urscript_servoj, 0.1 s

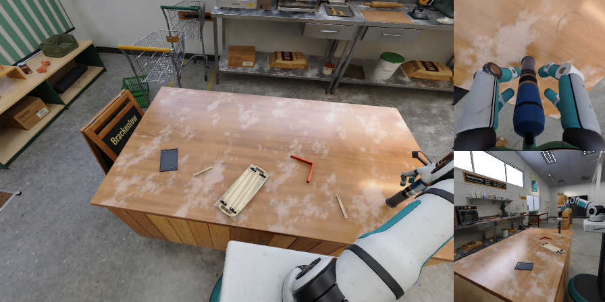R joints 49 61 59 0 60 70, 524 -526 146, 0 0 -100, -47 -88 0, 60, tips 0 -38 147, 36 -12 147, 22 31 146, -22 31 147, -36 -12 147. Torso joints 720. Base. Camera 17 195 900, 61 9 -78, 15 -99 0
servoj([0.8467, 1.0647, 1.0219, -0.0002, 1.0511, 1.2152])
rq_move(159)
set_thumb([0.000, -0.038, 0.147])
set_index([0.036, -0.012, 0.147])
set_middle([0.022, 0.031, 0.146])
set_ring([-0.022, 0.031, 0.147])
set_little([-0.036, -0.012, 0.147])
set_torso([0.720])
set_base([0.000, 0.000, 0.0000])

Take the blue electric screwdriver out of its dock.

servoj([0.8478, 1.0777, 1.0144, 0.0000, 1.0455, 1.2139])
rq_move(192)
set_thumb([0.000, -0.027, 0.143])
set_index([0.022, -0.007, 0.142])
set_middle([0.014, 0.020, 0.142])
set_ring([-0.013, 0.019, 0.142])
set_little([-0.022, -0.007, 0.142])
